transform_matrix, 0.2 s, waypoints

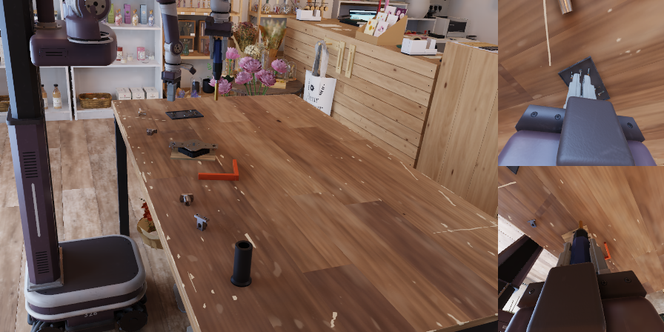R 512 -50 1094, 0 0 -100, 86 -50 0, 33. L 419 294 839, -4 -1 -100, 54 84 -3, 7. Base. Camera -36 -1694 1426, 36 84 -40, 93 -36 7
right matrix: 0.504 0.864 0.004 0.512 0.864 -0.504 -0.001 -0.050 0.002 0.004 -1.000 1.094; gripper: 0.033
left matrix: -0.838 0.543 -0.044 0.419 0.544 0.839 -0.010 0.294 0.032 -0.033 -0.999 0.839; gripper: 0.007
base: 0.000 0.000 0.000

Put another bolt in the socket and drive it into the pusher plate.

right matrix: 0.503 0.864 0.004 0.512 0.864 -0.503 0.000 -0.050 0.001 0.003 -1.000 1.095; gripper: 0.022
left matrix: -0.874 0.483 -0.061 0.420 0.485 0.874 -0.022 0.294 0.042 -0.048 -0.998 0.830; gripper: 0.009
